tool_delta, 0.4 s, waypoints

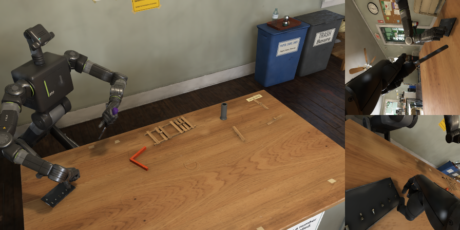R -586 1215 1067, 0 100 0, -1 0 100, 2, tips 17 34 106, 18 60 107, 6 41 72, -10 39 64, -21 38 58. L -344 979 1239, 43 56 -71, 64 36 68, 0, tips 64 -97 79, 21 -31 76, 5 -27 65, -11 -26 61, -29 -45 74. Base. Camera 2001, -3 59 80, 100 5 0

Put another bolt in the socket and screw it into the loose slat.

R529470502500500506501t500500500m500501501r500501502l500501501 L499499499500500500500t500501501i500500497m500499497r500498498l500500500 B500500500
